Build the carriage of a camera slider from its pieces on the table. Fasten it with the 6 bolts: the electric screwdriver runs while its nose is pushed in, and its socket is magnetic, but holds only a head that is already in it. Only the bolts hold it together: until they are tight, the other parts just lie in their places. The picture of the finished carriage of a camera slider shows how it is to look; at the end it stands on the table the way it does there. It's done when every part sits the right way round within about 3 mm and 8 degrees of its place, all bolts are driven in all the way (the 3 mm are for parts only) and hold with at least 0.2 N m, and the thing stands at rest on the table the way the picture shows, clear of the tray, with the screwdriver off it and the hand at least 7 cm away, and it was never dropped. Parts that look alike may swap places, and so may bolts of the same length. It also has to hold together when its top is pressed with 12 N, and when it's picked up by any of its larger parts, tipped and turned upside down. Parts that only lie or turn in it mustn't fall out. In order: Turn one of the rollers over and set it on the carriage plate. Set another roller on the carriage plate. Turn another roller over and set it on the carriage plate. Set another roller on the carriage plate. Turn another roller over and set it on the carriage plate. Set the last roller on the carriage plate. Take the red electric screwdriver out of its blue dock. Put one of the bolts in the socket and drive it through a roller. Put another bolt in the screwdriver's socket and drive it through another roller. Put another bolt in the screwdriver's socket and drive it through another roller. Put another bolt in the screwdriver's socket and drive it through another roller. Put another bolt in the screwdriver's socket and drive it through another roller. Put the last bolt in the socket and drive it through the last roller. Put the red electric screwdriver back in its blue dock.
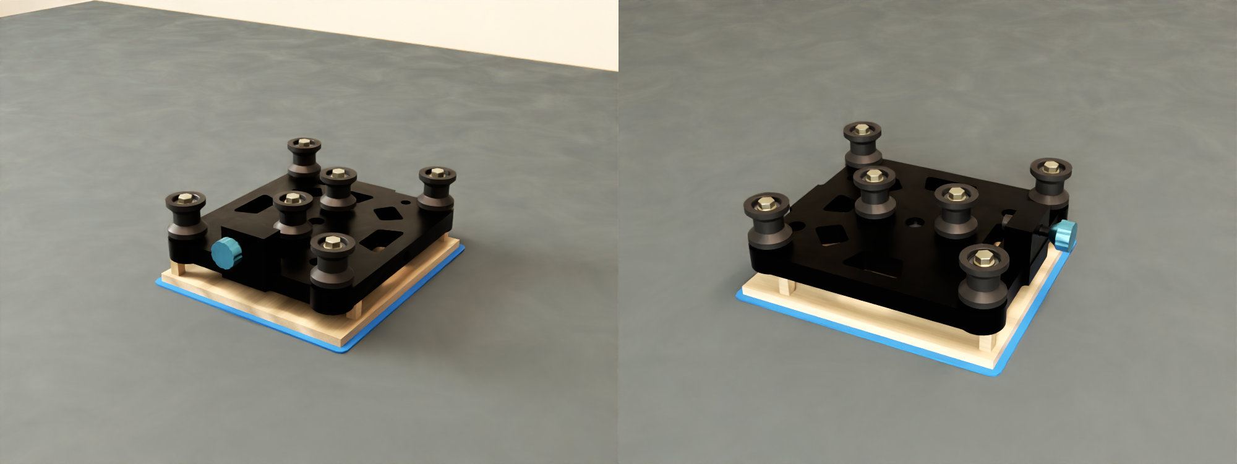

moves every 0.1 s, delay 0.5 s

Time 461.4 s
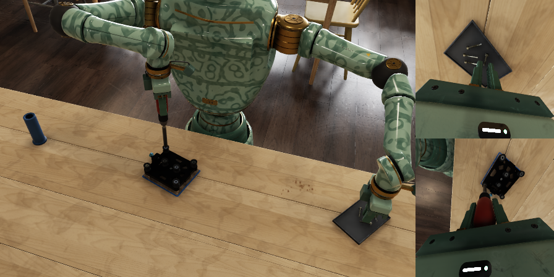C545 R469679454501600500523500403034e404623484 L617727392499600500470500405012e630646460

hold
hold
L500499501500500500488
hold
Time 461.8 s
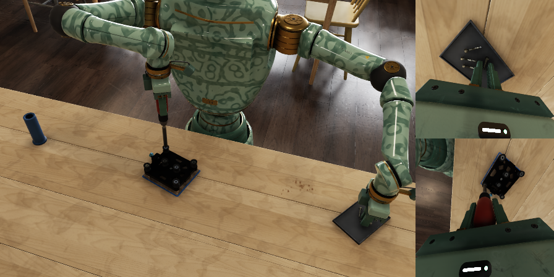C545 R469679454501600500523500403034e404623484 L617731392499600501470500405012e629647459

hold
hold
hold
hold
hold
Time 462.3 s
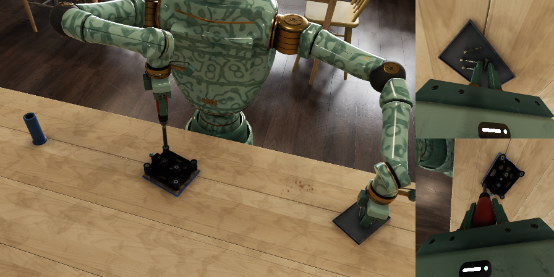C545 R469679454501600500523500403034e404623484 L617732392499600500470500405003e629648458

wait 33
R500500500 L500492500
R500501500 L500484501
R500503501 L495476503500504502500
R500504501 L488473505501510505500
R500504500 L479479507502517508500
L471489509502522510500
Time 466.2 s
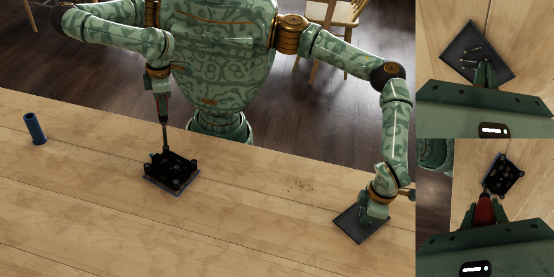C545 R469679454501600500523500403034e404623484 L617732392499600501470500405002e629648458

R500503500 L467495510501525512500
R500503501 L467497511500525513500
R500503501 L468497511499525513500
L468496510498524514500
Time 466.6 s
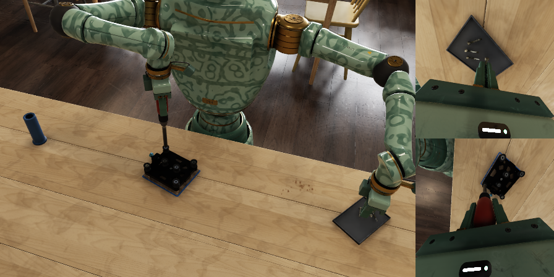C545 R469680454501600500523500403034e404623484 L613722394494600501461499408002e631645461

L468496510497524514500
R500503501 L468497512496524514500
L467496512495524515500
L467495511494523515500
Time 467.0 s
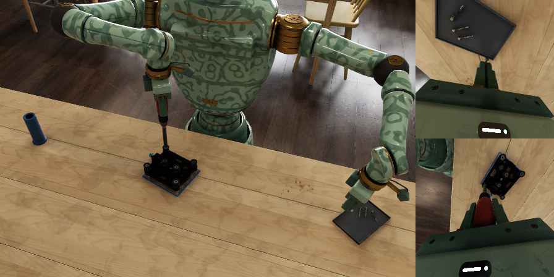C545 R470680454501600500523500403034e404623484 L600720399479597507432490428002e631645461

L468496511493522515500
R500503500 L469497511492522516500e498501498
L469497511491521516500
R500503501 L468496511490520516500
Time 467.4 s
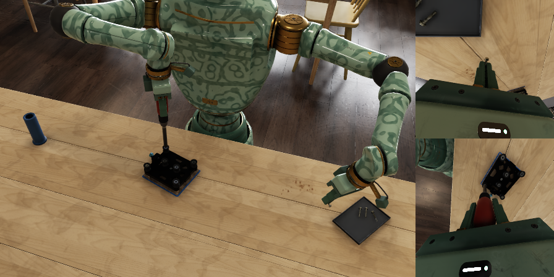C545 R470680454501600500523500403034e404623484 L586718403463592512414471457002e631646461

L468496512489520516500
R500503501 L468496512488520517500
L469496511487519517500
R500503500 L469496512487517517500
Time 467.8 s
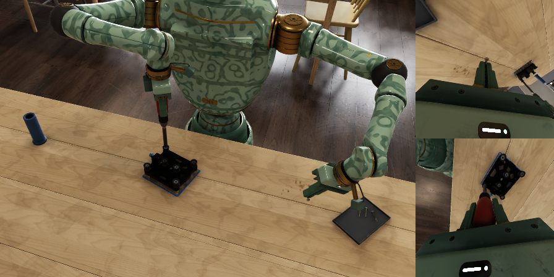C545 R470680454501600500523500403034e404623484 L573716408448584517415449491002e630647460

L469495512486516517500
L469495511486516518500
R500503501 L468495510485516518500
L468496510484515518500
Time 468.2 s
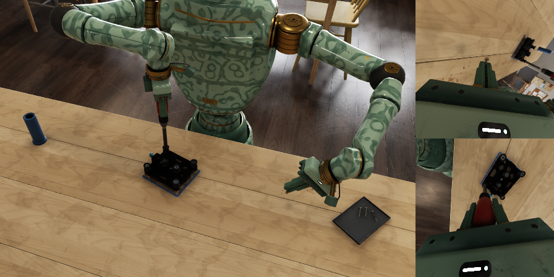C545 R469681454501600500523500403034e404624484 L559715413435573521431432525002e629649459

L469495511483513518500e494508494
L469494511483512519500
L470494510483511519500
R500503500 L470494510482511519500
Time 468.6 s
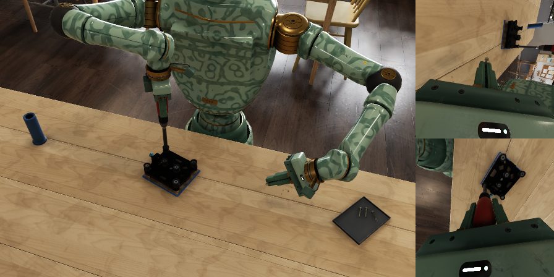C545 R469681454501600500523500403034e404624484 L546713417424560525459426554002e628653458

L470495510481509519500
L470495510481508519500
L469495510481507519500
R500503501 L469495510480506519500
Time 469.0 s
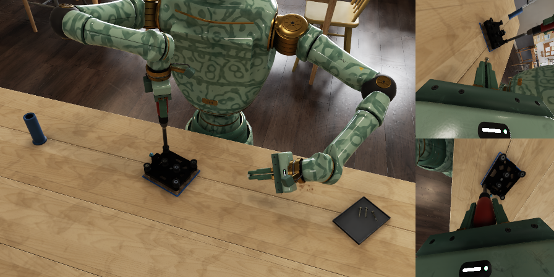C545 R469681454501600500523500403034e404624484 L533712421415545527491437577002e625657455

L471495510481505518500
L475496509483504517500
L482497507487502513500
L488498505491501508500
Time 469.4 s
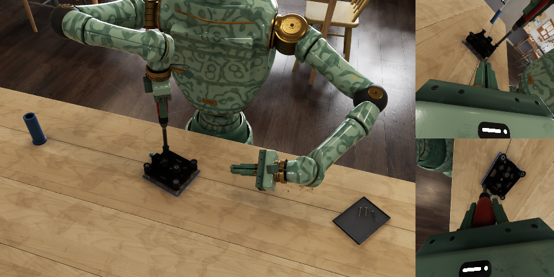C545 R469681454501600500523500403034e404624484 L519710424409529529517462591002e620664453

L494499503496500504500
hold
L500500501500500500500
hold
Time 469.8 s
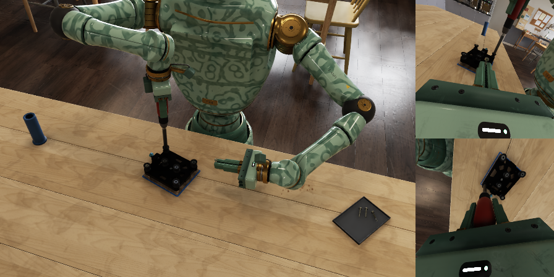C545 R469681454501600500524500403034e403624484 L507708428406513530529493595002e615674452

hold
hold
hold
hold
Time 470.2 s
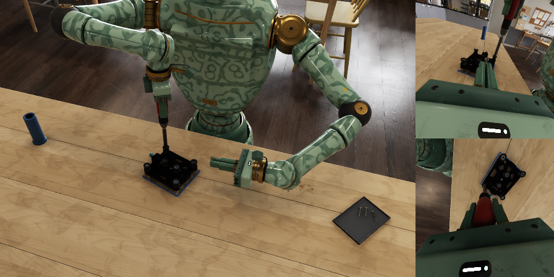C545 R469681454501600500524500403034e403624484 L505708428405510529529500596002e613677452

hold
R500500501
R500496501
R499491501
R499486500
R500475500
R502467501
R508465496
R518467488
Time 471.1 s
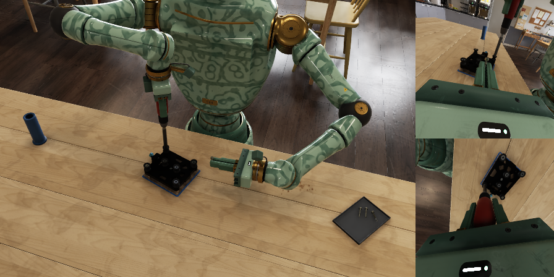C545 R469681454501600500524500403034e403624484 L505708428405510529530500596002e613677452

R527476480 L501500500
R534486474
R536493472
R537495471
